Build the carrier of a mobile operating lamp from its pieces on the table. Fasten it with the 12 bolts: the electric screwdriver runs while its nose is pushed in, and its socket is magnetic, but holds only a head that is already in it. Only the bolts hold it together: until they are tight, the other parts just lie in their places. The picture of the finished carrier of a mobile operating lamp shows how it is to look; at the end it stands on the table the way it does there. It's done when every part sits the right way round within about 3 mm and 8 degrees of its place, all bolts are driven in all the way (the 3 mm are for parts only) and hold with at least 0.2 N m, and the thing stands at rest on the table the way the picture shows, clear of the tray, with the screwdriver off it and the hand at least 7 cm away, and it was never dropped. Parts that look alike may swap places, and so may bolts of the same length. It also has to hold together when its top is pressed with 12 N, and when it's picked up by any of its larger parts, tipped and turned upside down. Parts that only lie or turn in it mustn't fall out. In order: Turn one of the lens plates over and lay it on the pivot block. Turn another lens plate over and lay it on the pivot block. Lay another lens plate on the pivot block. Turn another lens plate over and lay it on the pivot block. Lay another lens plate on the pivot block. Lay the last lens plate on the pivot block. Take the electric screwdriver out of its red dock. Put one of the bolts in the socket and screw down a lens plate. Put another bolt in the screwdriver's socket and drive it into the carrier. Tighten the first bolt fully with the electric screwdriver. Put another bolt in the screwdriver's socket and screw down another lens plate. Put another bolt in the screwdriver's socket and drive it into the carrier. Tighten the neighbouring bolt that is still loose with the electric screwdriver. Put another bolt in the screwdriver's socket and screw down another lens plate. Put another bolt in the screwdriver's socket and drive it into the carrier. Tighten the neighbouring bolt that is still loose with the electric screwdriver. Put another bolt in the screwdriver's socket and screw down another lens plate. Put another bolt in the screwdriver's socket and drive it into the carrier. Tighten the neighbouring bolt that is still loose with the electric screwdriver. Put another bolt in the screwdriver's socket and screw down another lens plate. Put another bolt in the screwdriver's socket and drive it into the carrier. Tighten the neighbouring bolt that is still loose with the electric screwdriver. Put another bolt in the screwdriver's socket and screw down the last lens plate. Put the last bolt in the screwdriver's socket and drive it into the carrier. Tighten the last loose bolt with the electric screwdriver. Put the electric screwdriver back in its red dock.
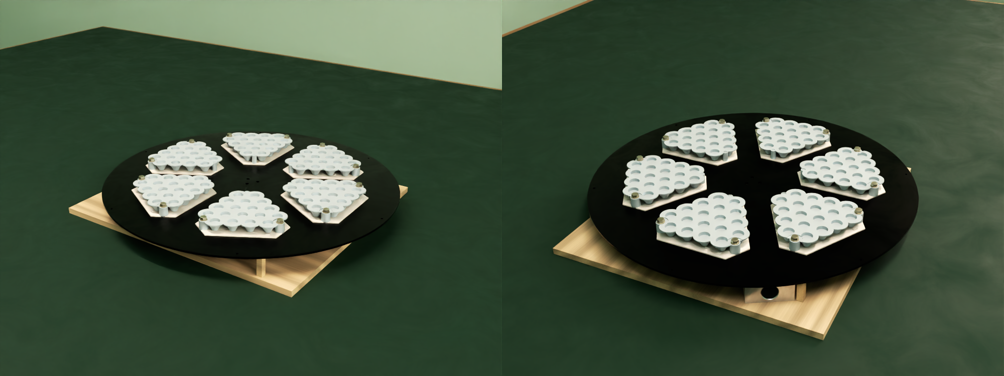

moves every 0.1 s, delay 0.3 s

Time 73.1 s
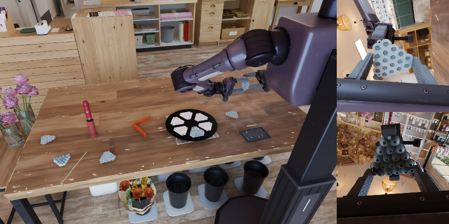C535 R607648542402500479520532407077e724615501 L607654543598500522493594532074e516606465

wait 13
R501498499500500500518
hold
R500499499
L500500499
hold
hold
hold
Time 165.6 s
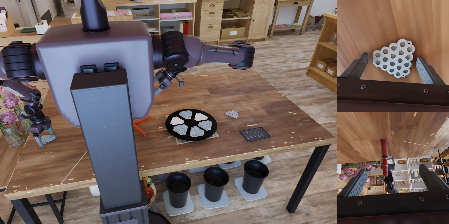C535 R473649514425564484522500402100e570582467 L326716498500600500515500599091e334589449

hold
L500499499500500500460
L500499499500500500460
L500499499500500500460
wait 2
L501499499500500500460
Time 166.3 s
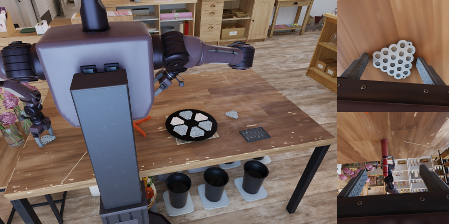C535 R473649514425564484522500402100e570582467 L326717498500600500515500599091e335590450

L501499499500500500490
L500499499501500500490
L500499499501500500490
hold
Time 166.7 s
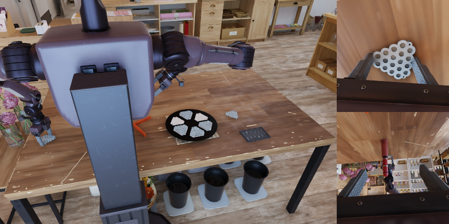C535 R473649514425564484522500402100e570582467 L326717498500600500515500599074e335590450

hold
hold
hold
hold
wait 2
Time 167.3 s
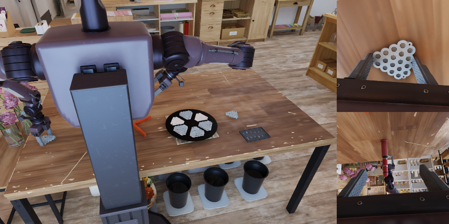C535 R473649514425564484522500402100e570582467 L326717498500600500515500599073e334589449

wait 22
L501490499
L501479498
L507473495500498500500e488480493
L517472492499495500500
L530480488499491500500
L540490484500488500500
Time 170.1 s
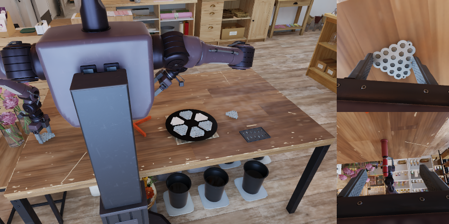C535 R473649514425564483522500402100e570582467 L326713498500600501515499599073e332586447

L545496480500487500500
L546496478500486500500
L546495479500486500500
L548495481500486499500e502504503
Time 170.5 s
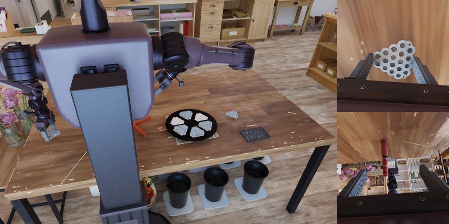C535 R473649514425564484522500402100e570582467 L338704493500600500502500600073e327580442

L548495482500486499500
L548495483500486500500
L548496483500486500500
L547496484500485500500
